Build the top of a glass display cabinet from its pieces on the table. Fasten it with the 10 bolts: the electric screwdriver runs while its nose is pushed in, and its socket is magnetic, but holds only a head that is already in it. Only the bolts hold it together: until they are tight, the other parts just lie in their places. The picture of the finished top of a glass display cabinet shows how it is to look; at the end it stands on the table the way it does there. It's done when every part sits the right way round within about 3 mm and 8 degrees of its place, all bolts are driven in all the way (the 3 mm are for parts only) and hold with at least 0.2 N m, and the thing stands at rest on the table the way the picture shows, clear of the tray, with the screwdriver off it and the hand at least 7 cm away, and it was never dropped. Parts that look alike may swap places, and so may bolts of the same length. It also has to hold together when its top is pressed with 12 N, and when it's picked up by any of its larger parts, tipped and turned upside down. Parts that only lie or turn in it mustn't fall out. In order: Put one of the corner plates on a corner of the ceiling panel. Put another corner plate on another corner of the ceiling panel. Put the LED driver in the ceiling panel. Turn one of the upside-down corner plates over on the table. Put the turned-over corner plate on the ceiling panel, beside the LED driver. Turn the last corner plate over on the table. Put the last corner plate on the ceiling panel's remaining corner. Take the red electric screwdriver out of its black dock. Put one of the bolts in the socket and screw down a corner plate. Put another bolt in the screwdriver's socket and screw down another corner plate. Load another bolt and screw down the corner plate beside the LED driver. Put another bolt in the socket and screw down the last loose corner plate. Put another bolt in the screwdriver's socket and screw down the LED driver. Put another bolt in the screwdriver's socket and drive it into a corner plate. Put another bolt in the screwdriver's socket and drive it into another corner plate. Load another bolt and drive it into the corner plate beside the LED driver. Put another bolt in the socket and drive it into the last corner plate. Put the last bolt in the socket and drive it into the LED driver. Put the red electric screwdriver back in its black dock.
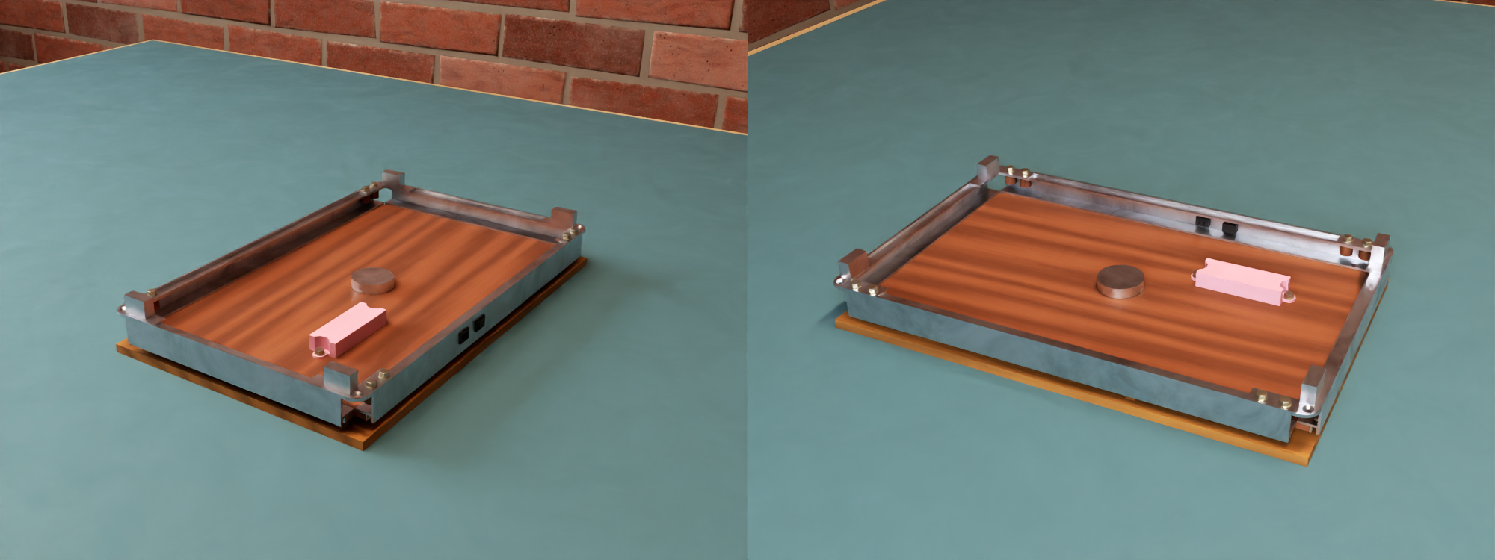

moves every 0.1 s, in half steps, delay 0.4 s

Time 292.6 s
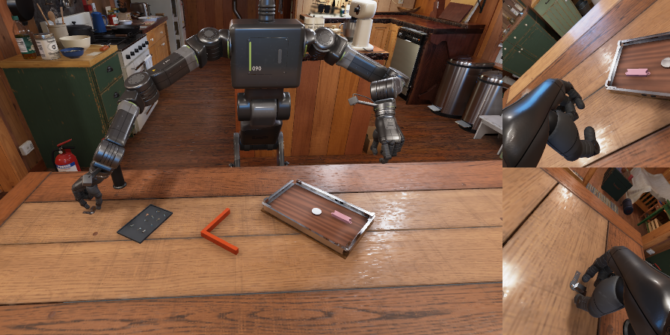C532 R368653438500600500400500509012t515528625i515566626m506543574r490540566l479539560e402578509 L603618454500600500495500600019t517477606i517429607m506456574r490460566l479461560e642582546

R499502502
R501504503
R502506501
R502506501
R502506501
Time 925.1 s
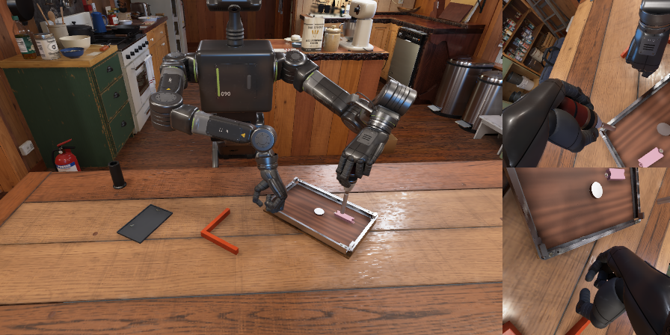C532 R506642419450583475587545478004t517533606i518561608m506543574r490540566l479539559e436577456 L564603406500600501576499565027t515474624i524433625m505432625r490457556l478458551e592593486

R444498497506468525500
R444498497508468524500
R445500498509468522500 Lm500516493
R445500500510468520500
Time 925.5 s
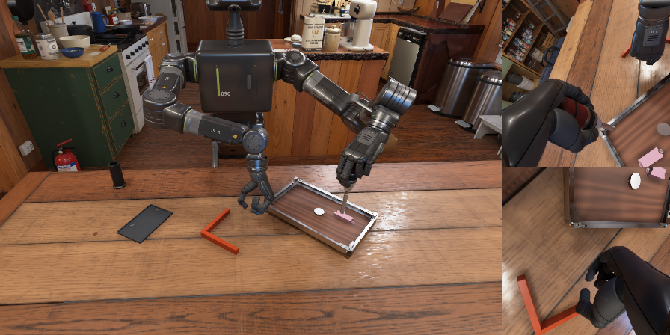C532 R495642417443574465580560497004t517533606i518561608m506543574r490540566l479539559e432575456 L564603406500600501576499565027t515474624i524433625m505432625r490457556l478458551e592593486

R445502500512468521500e482488500
R445502500512468521500
R446502501512468521500 Lt504464485
R445502503512468521500
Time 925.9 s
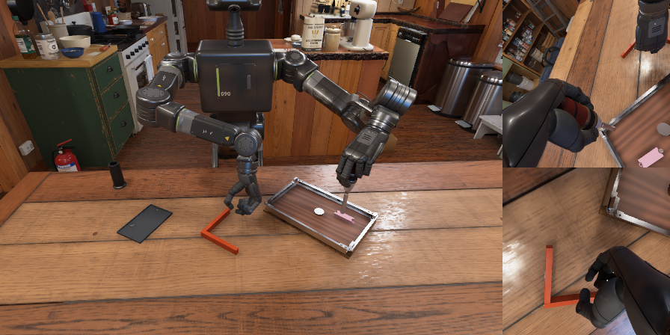C532 R484642416441567455568572518004t517533606i518561608m506543574r490540566l479539559e427573456 L564603406500600501576499565027t515474624i524433625m505432625r490457556l478458551e592593486

R447502504515468520500
R448502506516466519500
R449500509519466516500
R451500510519468516500
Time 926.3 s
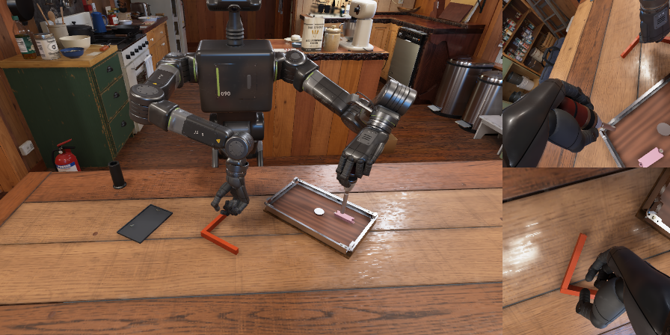C532 R474643415442562447550578537004t517533606i518561608m506543574r490540566l479539559e423571456 L564603406500600501576499565027t515474624i524433625m505432625r490457556l478458551e592593486

R452500508519470516500
R454500509519468516500
R452498508521468517500
R451498510522468515500
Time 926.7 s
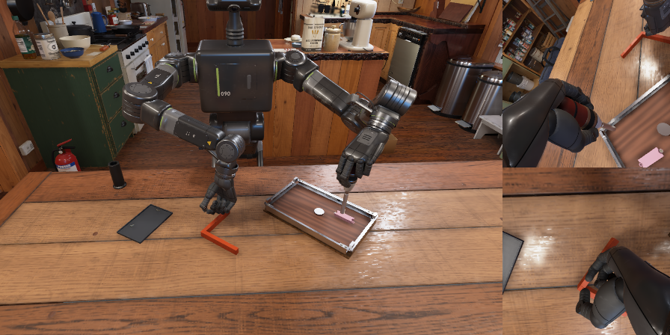C532 R464643416448562441530578556004t517533606i518561608m506543574r490540566l479539559e418571456 L564603406500600501576499565027t515474624i524433625m505432625r490457556l478458551e592593486

R453498511523470513500e481488502
R456498514523470511500
R457498515524470509500
R459498516525470508500
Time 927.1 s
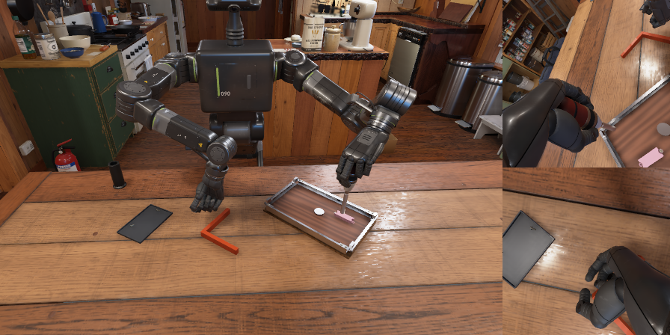C532 R454644418455565439504570571004t517533606i518561608m506543574r490540566l479539559e412569457 L564603406500600501576499565027t515474624i524433625m505432625r490457556l478458551e592593486

R458498518527470508500
R458498518527470508500
R459496516527470508500e487482505
R460498519528472507500
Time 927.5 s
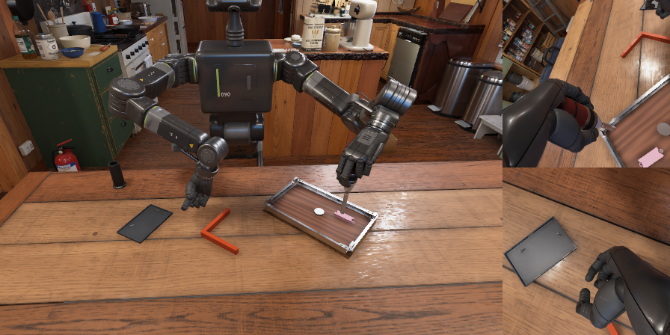C532 R447644420462571441486559580004t517533606i518561608m506543574r490540566l479539559e408568458 L564603406500600501576499565027t515474624i524433625m505432625r490457556l478458551e592593485

R461498521529472505500
R463500527530472503500
R463498527530472501500
R466498528530474501500
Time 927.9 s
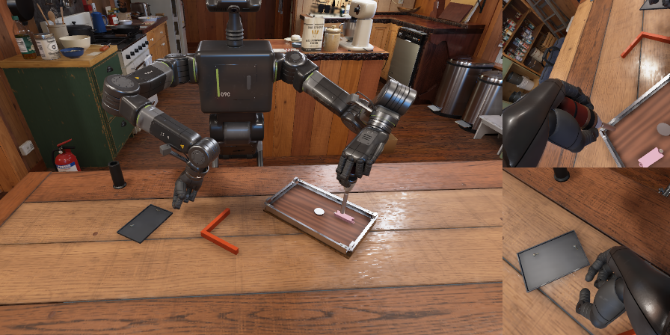C532 R439644423470580448466542584004t517533606i518561608m506543574r490540566l479539559e404566459 L564603406500600501576499565027t515474624i524433625m505432625r490457556l478458551e592593485

R467500526530476501500
R467500526530474501500
R467500526531476499500
R470500526527478500500e488496506
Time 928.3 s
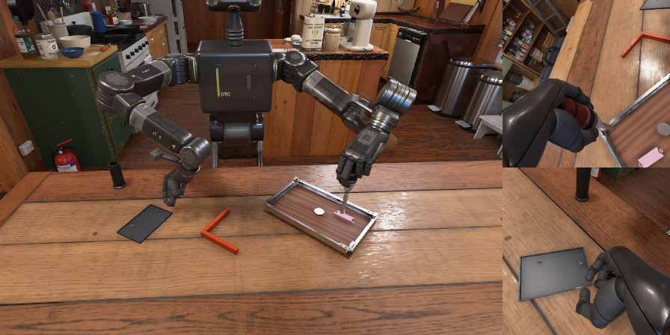C532 R433645428477589460449524582004t517533606i518561608m506543574r490540566l479539559e400565460 L564603406500600501576499565027t515474624i524433625m505432625r490457556l478458551e592593486

R474502521522482500500
R482512514515486501500
R489526508
R496524503
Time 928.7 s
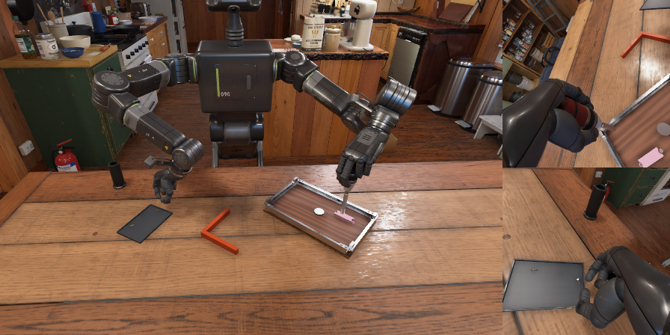C532 R426646435483596478434505575004t517533606i518561608m506543574r490540566l479539559e395564462 L564603406500600501576499565027t515474624i524433625m505432625r490457556l478458551e592593486

R499512502500500500500
hold
hold
hold
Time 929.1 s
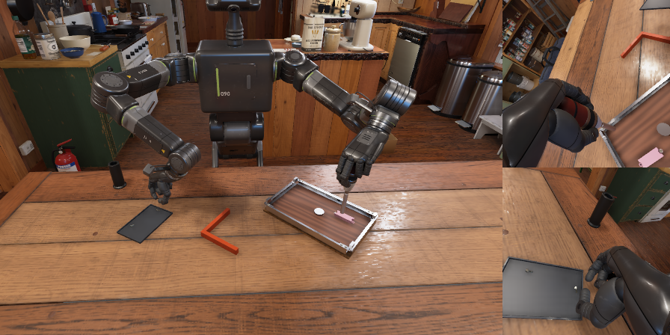C532 R424650437484597484429500571004t517533606i518561608m506543574r490540566l479539559e395566463 L564603406500600501576499565027t515474624i524433625m505432625r490457556l478458551e592593486

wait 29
R497500501500504500500
R496508500500512500500
R493518501500520500500
R492524503500524500500
R494526504500522500500
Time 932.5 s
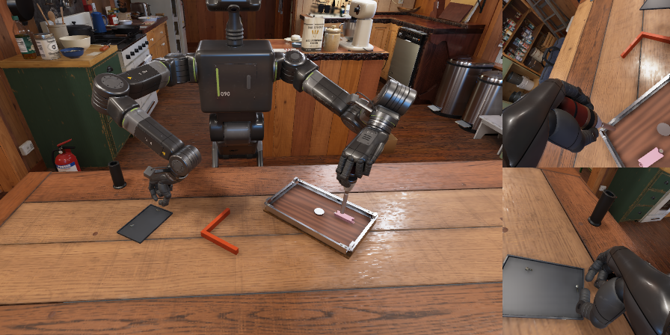C532 R424650437484597484429500571004t517533606i518561608m506543574r490540566l479539559e395567462 L564603406500600501576499565027t515474624i524433625m505432625r490457556l478458551e592593486

R496526503
R496522503498504499500
hold
hold
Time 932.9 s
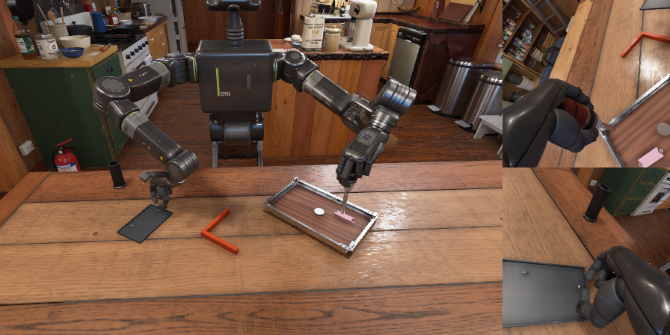C532 R423653437482597486438500578004t517533606i518561608m506543574r490540566l479539559e395569462 L564603406500600501576499565027t515474624i524433625m505432625r490457556l478458551e592593486

R499498502
hold
hold
R499502502
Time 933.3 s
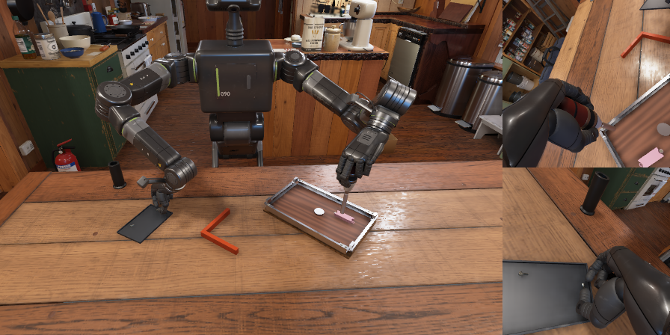C532 R422658437481597486442500582004t517533606i518561608m506543574r490540566l479539559e396572462 L564603406500600501576499565027t515474624i524433625m505432625r490457556l478458551e592593486

R499508502
R499512502
R500510500
R500510500i500501501
R500508500
R500504500i499501502
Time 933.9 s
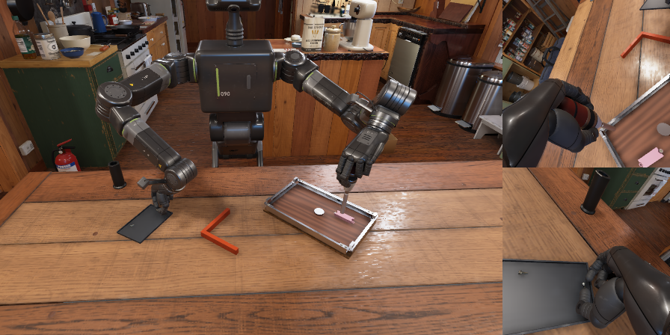C532 R422658437481597486442500582004t517533606i518560607m506543574r490540566l479539559e396573462 L564603406500600501576499565027t515474624i524433625m505432625r490457556l478458551e592593486

Rt500501500i499502503
R500502500t501505500i500497502
Rt500505500
R499502502t500504500
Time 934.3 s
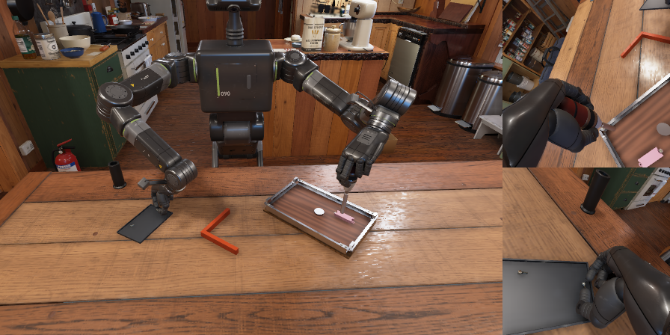C532 R423659437481597487442500582004t517533606i519560606m506543574r490540566l479539559e396573462 L564603407500600501576499565027t515474624i524433625m505432625r490457556l478458551e592593486

Ri500496501
Ri500496501
Rt500501500i500496501
Rt500501500i500496500
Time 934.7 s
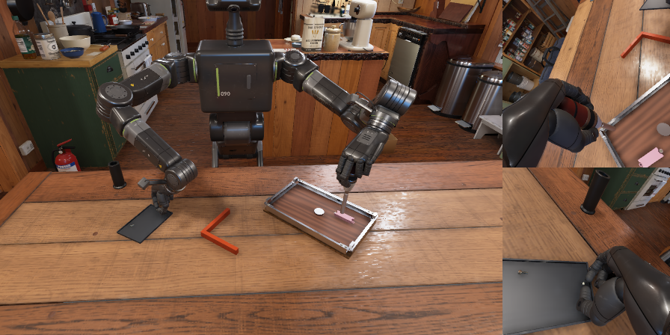C532 R423658437481597487442500582000t518537606i519559607m506543574r490540566l479539559e396573462 L564603407500600501576499565027t515474624i524433625m505432625r490457556l478458551e592593485

Rt500503500i500501500
Rt500503501
Rt500503500
Rt501501499i501496499
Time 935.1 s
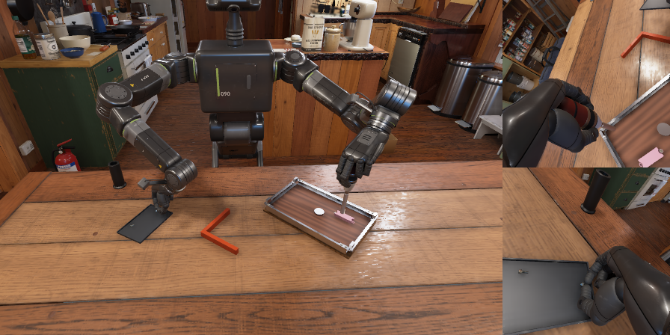C532 R423659437481597486442500582000t517539606i519555608m506543574r490540566l479539559e396573462 L564603406500600501576499565027t515474624i524433625m505432625r490457556l478458551e592593486

R497502501t501507495i502490495m500500497r500501498l500501498
Rt502513491i503485491r500500497l501500497
Rt502514490i502485490m500500497r500500497l501501497
Rm500500497r500500497l501501498
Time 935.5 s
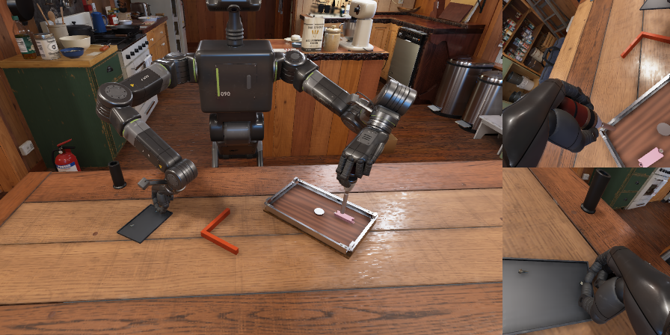C532 R423659436481597486442500582000t518542606i519555607m506543574r490540566l479539559e396573462 L564603406500600501576499565027t515474624i524433625m505432625r490457556l478458551e592593486

Ri502487492m500500497r500500497l500500498
Rt502514491m500500497r500500497l500500498
Rm500500497r500500497l500500498
Rt503515490i503486491m500500497r500501497l500501498
